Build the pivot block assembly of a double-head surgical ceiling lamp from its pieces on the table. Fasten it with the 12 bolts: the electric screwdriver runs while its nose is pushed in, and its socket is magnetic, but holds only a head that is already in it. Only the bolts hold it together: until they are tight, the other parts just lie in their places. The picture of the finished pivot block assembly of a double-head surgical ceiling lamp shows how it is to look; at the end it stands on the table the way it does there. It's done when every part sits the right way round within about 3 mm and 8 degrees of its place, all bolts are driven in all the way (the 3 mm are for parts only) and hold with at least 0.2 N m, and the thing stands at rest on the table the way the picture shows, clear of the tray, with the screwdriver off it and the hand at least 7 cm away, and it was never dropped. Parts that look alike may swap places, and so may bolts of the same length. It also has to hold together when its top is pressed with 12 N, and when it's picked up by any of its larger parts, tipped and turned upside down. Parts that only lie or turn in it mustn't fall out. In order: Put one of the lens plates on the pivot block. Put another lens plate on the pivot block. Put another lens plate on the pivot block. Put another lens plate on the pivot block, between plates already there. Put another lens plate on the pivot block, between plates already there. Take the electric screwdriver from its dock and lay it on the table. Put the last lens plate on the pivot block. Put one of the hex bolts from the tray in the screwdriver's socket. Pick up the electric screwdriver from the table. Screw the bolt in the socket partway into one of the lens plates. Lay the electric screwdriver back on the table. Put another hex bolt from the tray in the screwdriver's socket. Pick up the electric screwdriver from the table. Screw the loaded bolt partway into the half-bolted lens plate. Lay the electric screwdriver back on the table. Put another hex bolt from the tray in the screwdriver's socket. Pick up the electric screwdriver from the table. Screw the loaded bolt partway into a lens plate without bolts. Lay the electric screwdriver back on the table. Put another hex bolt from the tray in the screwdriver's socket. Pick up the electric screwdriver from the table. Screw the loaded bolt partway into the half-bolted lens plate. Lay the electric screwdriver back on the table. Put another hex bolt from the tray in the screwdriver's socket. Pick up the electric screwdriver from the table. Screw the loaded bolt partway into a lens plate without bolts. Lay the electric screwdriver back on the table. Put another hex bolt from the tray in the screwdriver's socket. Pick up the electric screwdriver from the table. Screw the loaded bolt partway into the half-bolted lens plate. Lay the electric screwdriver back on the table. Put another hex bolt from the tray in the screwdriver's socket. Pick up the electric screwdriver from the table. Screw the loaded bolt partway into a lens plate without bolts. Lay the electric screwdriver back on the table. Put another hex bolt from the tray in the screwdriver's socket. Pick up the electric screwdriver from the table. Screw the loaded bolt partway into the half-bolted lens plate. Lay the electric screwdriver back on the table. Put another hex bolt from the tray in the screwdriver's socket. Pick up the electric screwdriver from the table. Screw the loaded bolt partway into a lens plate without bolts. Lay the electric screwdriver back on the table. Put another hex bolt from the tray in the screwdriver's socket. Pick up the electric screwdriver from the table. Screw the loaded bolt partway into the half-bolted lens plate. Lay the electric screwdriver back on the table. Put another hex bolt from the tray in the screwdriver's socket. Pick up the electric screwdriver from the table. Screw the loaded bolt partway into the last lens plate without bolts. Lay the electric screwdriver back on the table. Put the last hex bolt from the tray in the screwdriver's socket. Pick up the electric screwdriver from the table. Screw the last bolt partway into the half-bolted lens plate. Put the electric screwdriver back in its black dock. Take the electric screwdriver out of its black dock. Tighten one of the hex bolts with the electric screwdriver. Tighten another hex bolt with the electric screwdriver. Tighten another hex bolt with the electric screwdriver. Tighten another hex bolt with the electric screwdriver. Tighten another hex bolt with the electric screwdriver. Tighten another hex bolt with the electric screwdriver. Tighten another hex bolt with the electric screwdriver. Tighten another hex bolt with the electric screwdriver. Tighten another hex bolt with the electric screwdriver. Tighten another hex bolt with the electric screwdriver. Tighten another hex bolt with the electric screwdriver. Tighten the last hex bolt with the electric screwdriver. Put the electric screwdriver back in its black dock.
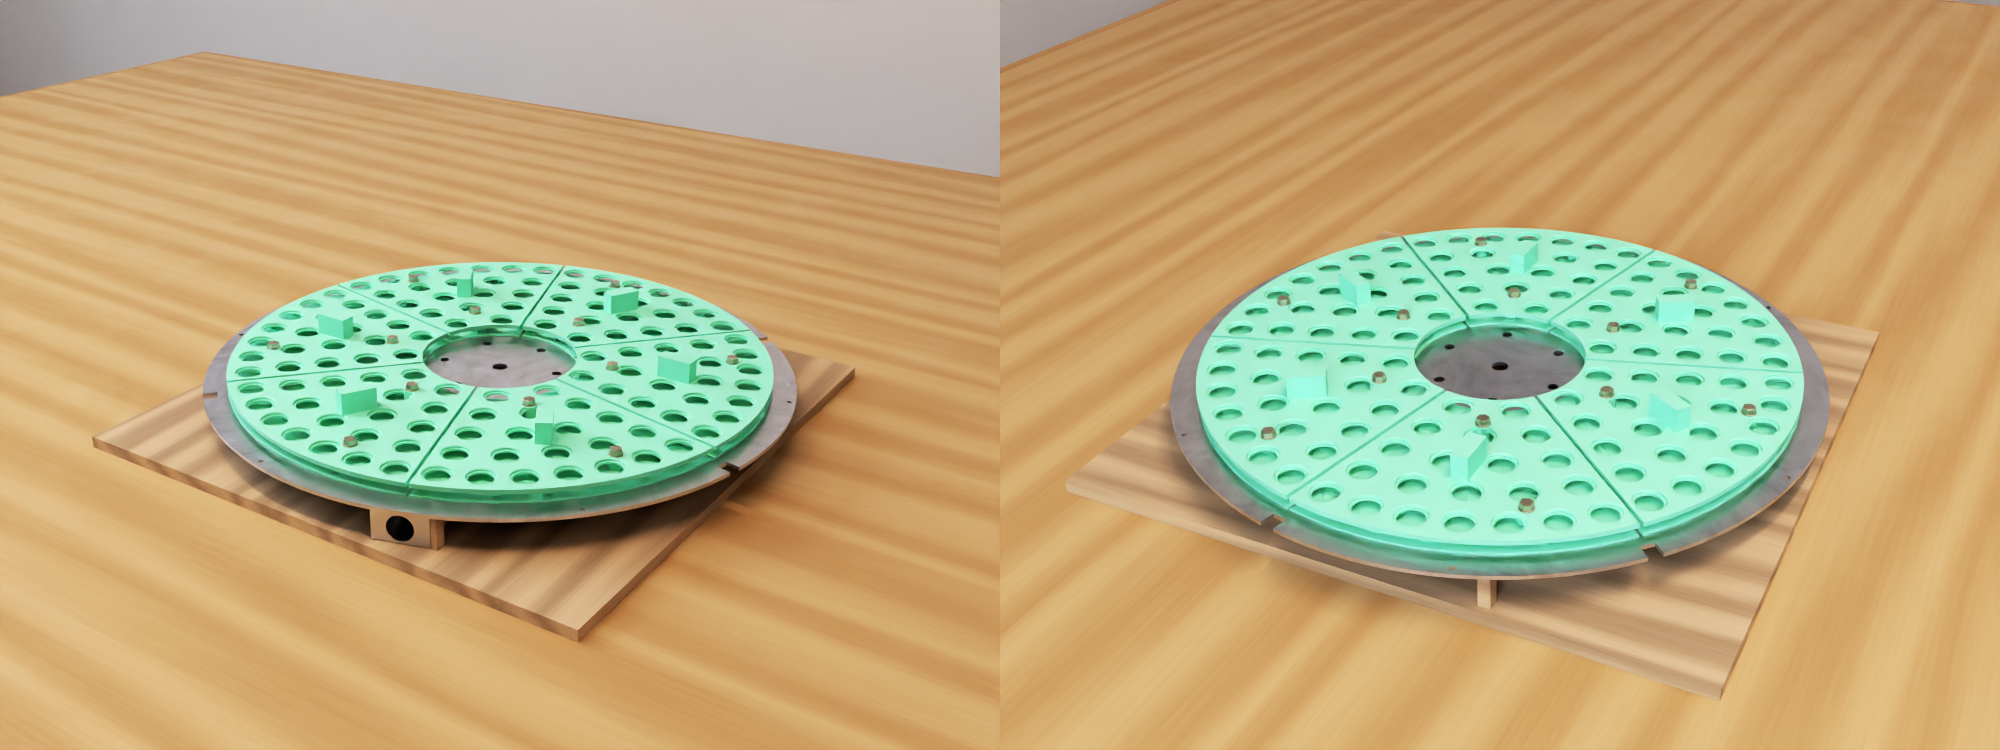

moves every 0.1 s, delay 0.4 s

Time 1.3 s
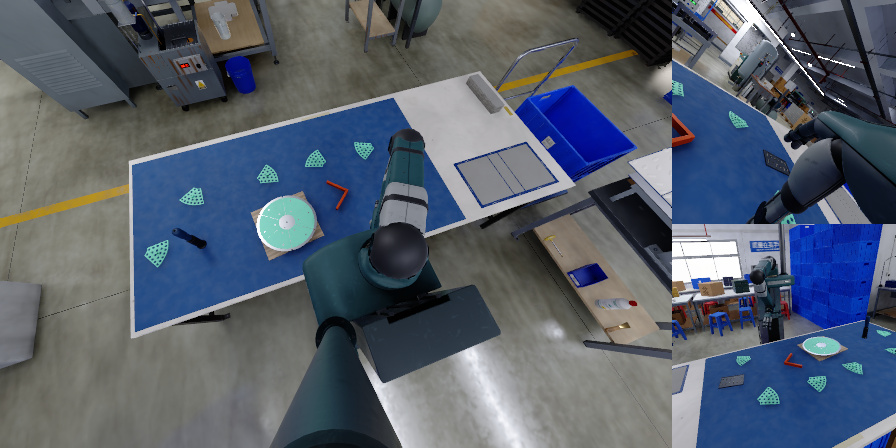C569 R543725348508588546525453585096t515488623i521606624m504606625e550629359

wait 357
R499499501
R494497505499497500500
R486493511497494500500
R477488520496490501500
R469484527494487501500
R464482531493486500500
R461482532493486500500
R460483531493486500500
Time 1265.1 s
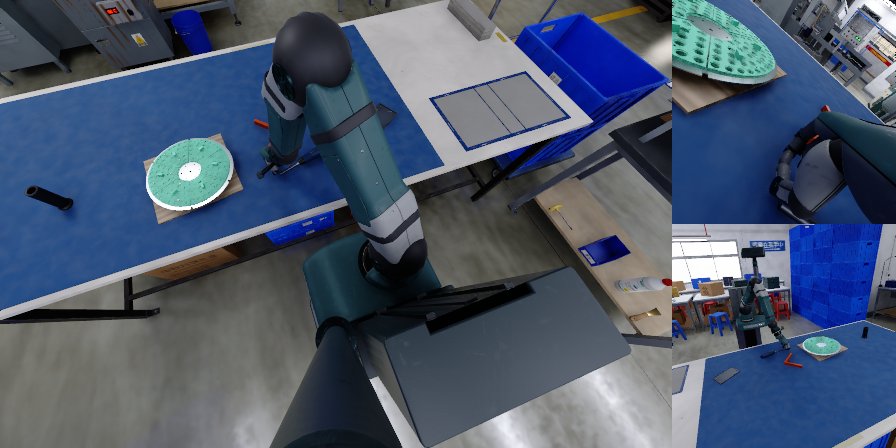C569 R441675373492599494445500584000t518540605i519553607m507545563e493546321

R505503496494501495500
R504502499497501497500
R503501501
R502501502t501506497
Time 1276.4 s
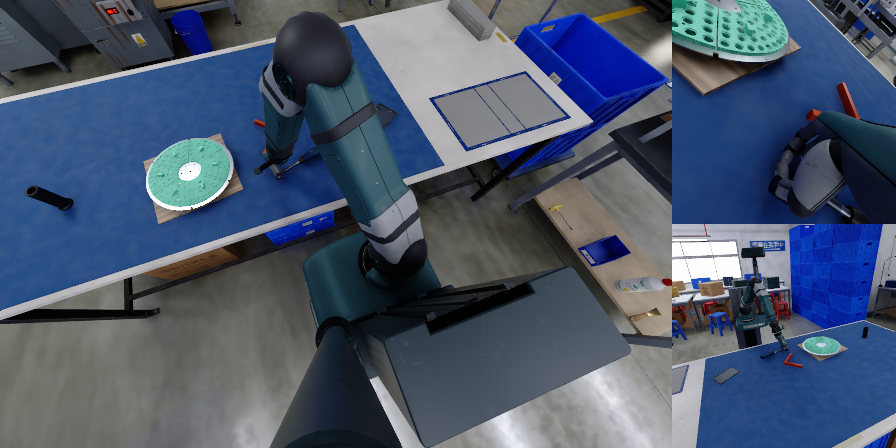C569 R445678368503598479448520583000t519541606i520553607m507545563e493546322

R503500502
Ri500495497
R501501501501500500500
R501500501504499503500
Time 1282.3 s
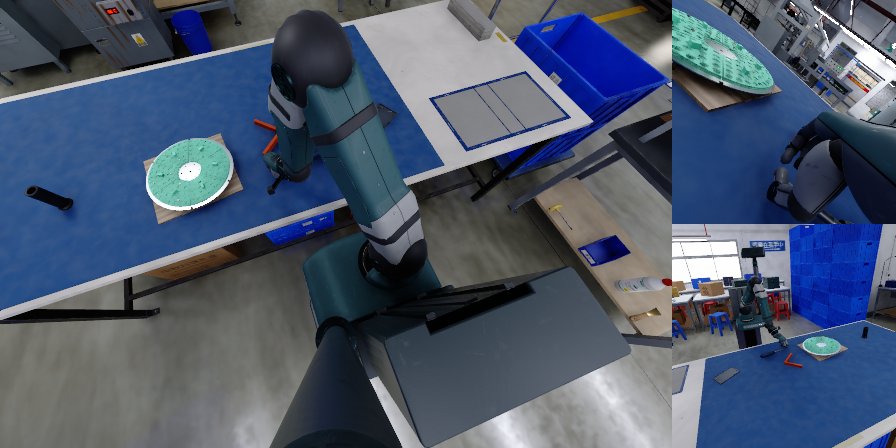C569 R443673368480597511443479579001t518535606i518559608m506544574e493545319

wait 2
Rt500500501i500500501
Rt500495506i499508509m500501505
Rt500482516i497524517m499509529
Rt501466517i499538515m498536547
Rt500461511i502537506m498559543
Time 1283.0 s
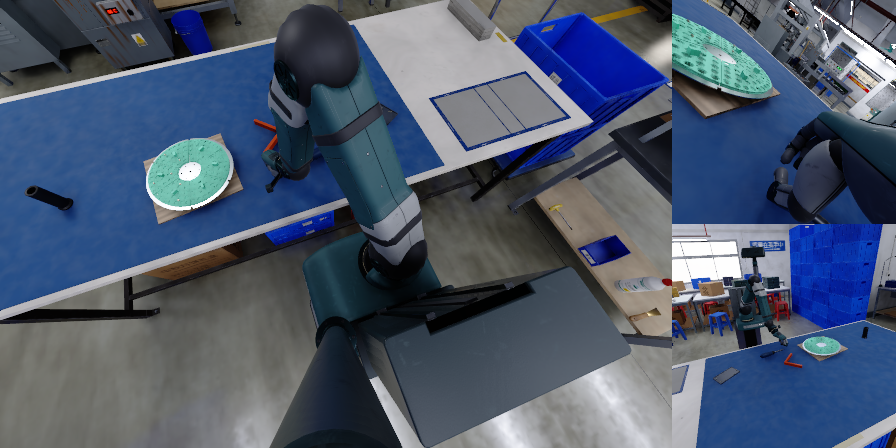C569 R443671368480597511443479579001t518535606i518559608m506544574e494543318

Rt498470502i502523499m499555523
Rt497483499i504509499m500530506
Ri503504500m500512500
hold
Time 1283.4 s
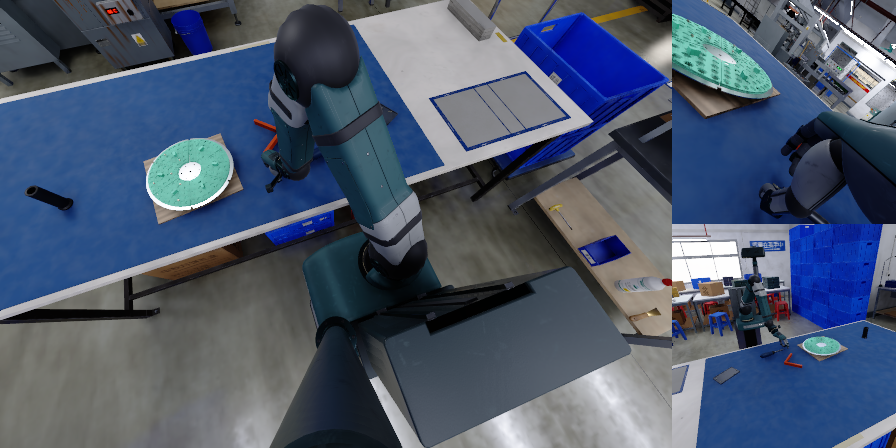C569 R443671368480597511443479579048t518512623i516590626m505560613e494543318

R500499500t499510501i501492501m500495499
R501492500t500516501i500488501m500489499
R503484501t500515501i500487501
R512478506500501497500t500512500i500489500m500488500
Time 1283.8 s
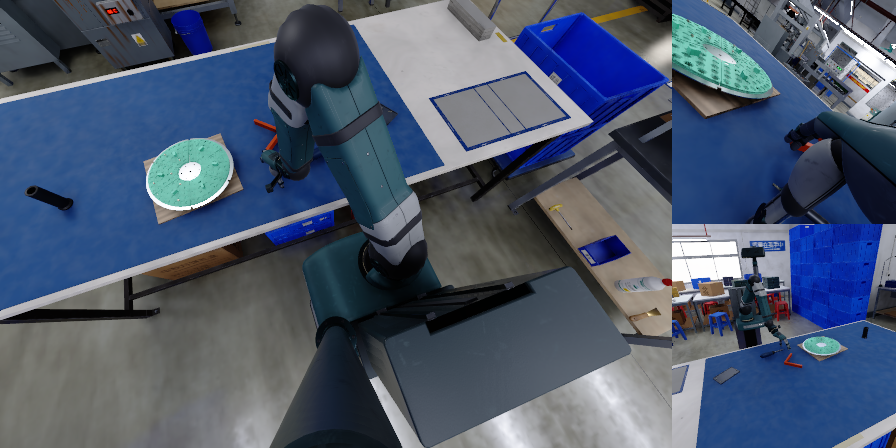C569 R443671368480597511443479579096t515488623i521606624m504605626e494543318

R522478513499502494500t500506500i500489500m500488500
R531485519497504492500t500506500i500496500m500490500
R537493524497504491500i500496500m500495500
R539497525497504490500t500504500i500499500m500500501
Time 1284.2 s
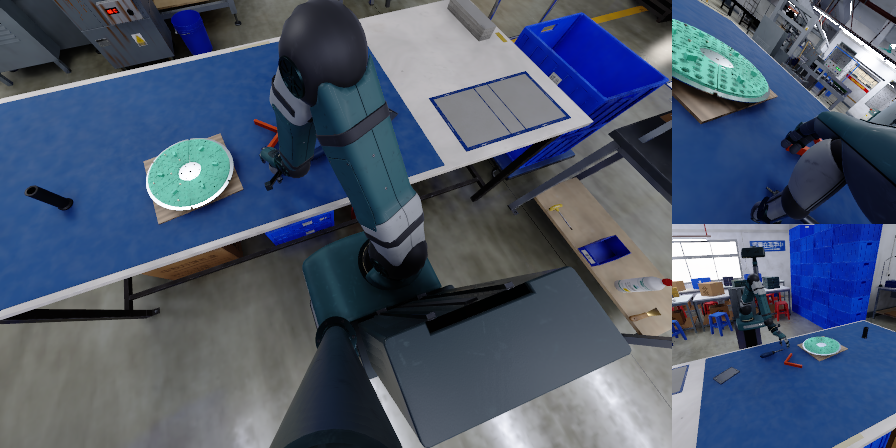C569 R444666368480597511443479579076t515503624i521593626m504595625e496541316

R539498524496504491500t500511500i500493500m500498500
R534499520497504492500t501519498i500488499m500495499
R528500517497503494500t500498500i501500500m500499500
R520500513498502496500i500504500
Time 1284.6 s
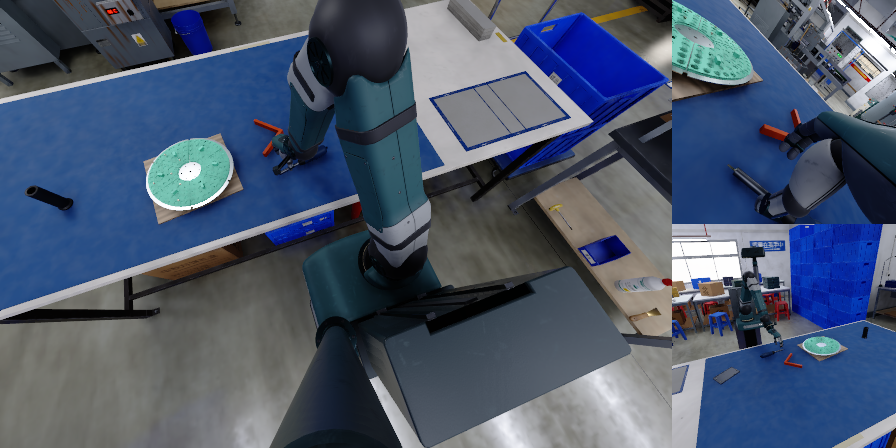C569 R457661376492599508445489583060t515510624i521585626m504584625e505536313

R514500509499501497500
R508499505
hold
hold
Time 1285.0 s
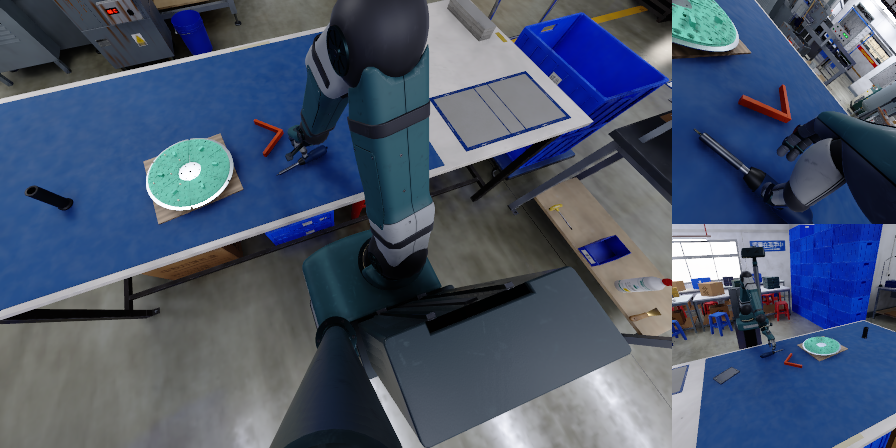C569 R470661383502600503449498586046t516519624i521579625m504582625e510535315

hold
hold
hold
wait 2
R500502500
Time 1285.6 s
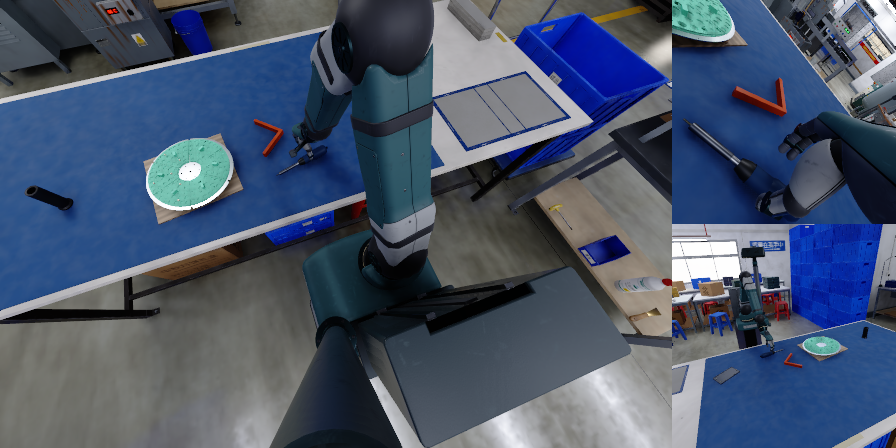C569 R473661385504600503449500586058t515511624i521583626m504584626e511535316

R500508501
R500514502
R500517502
R500518501
R500517500
R500514500
R500511500
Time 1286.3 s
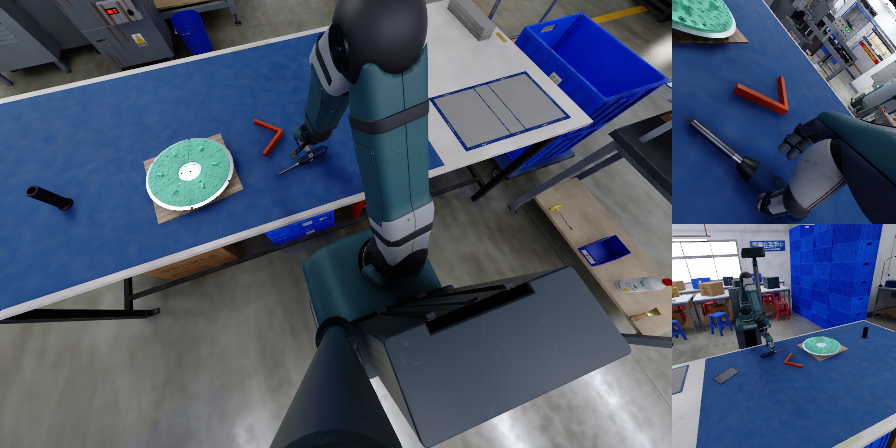C569 R473664385504600503449500586058t515511624i521583626m504584626e510537318

R500509500
R499505501
hold
R500500500
